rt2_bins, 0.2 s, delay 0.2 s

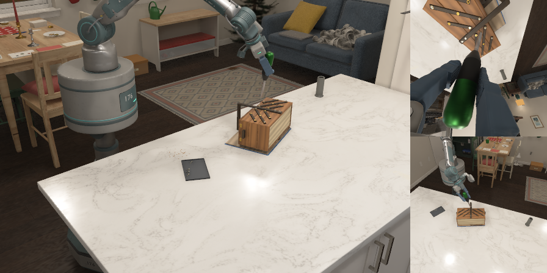R 766 118 1102, 31 45 -84, -47 84 28, 36. Base. Camera 1124 -1556 1674, -31 83 -47, 94 35 -1

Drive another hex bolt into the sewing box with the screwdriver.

0 129 164 128 115 113 161 255 128 128 128
